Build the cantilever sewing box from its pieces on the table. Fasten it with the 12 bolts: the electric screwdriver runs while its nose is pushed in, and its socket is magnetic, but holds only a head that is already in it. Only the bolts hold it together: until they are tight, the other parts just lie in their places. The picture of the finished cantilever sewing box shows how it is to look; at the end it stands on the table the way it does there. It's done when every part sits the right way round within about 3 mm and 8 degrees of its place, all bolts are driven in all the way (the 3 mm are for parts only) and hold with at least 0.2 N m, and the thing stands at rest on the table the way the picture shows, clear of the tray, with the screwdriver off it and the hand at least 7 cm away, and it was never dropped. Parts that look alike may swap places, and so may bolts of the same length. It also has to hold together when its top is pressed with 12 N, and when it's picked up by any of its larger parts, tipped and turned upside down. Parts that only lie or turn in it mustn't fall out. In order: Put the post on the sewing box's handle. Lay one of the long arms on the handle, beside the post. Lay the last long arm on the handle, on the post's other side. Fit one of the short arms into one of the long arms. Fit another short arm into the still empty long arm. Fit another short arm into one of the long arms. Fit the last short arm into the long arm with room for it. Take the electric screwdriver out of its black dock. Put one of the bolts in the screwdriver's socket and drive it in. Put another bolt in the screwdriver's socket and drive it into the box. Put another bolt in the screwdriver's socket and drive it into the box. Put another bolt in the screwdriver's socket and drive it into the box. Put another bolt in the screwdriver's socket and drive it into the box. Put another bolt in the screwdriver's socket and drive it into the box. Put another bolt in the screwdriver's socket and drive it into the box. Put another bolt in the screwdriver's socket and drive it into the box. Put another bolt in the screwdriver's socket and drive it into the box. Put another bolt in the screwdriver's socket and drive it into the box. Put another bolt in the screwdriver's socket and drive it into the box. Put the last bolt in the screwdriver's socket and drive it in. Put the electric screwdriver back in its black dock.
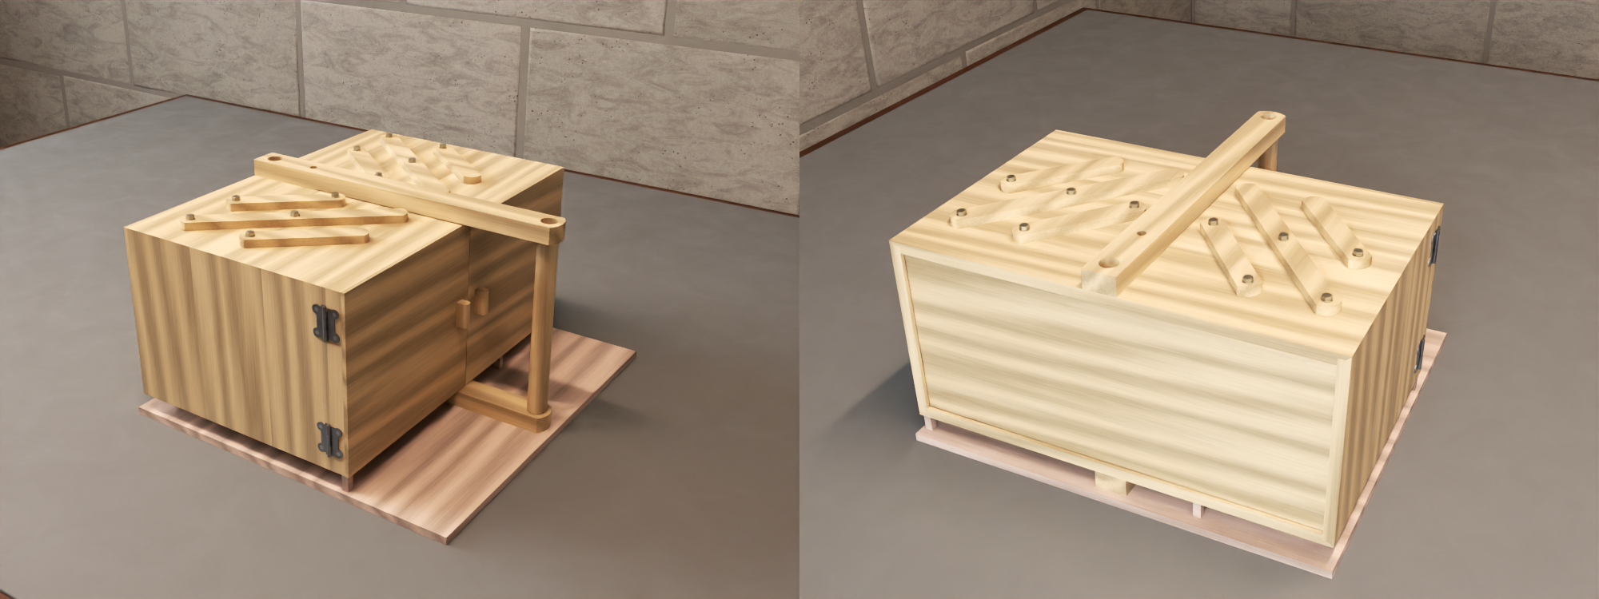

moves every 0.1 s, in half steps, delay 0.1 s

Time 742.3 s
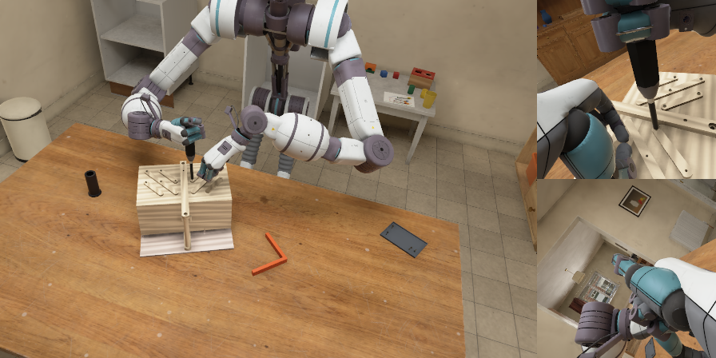C541 R473691530595490531531496405000t584617599i532546577m507544571e394733646 L473734519479597516560500580000t524454633i527430635m509446593e611715539

R501506502
hold
R499504498
hold
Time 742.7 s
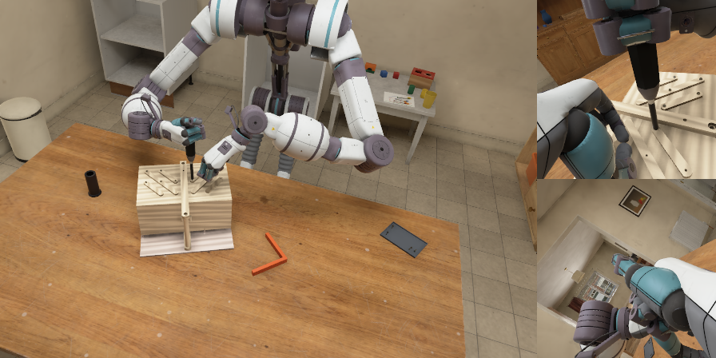C541 R473692530595492531531495405000t584617599i532546577m507544571e394733646 L473734519479597516560500580000t524454633i527430635m509446593e611715539

L500500500
R500504500e525522501
R500506500
hold
